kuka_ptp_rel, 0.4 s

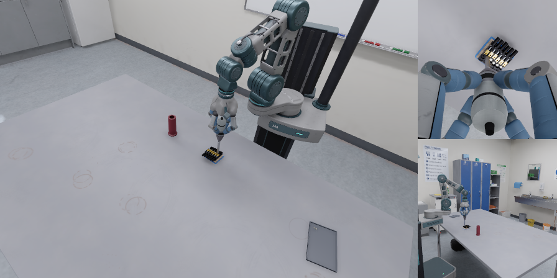R joints 41 -9 -15 144 0 51 80, 367 -220 172, 0 0 -100, -36 -93 0, 27, tips 0 -23 155, 24 0 155, 0 22 154, -23 0 154. Torso joints 573. Base. Camera 1090 -16 785, -70 -24 -67, -39 92 7

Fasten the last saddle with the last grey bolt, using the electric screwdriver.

PTP_REL {A1 -0.01, A2 0.02, A3 -0.20, A4 -0.23, A5 0.00, A6 0.43, A7 -0.01}
GRIP(11.5)
SET_middle({middle_x 0.0, middle_y 0.0, middle_z 1.0})
